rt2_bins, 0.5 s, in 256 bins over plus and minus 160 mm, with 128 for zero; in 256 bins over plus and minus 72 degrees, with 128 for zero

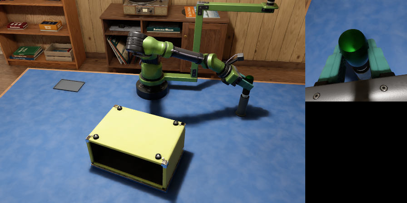R 142 445 172, -14 83 -55, 99 17 0, 37. Camera 1140 166 814, -78 -11 -61, -13 99 -1

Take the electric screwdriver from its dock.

0 130 127 190 128 128 128 254
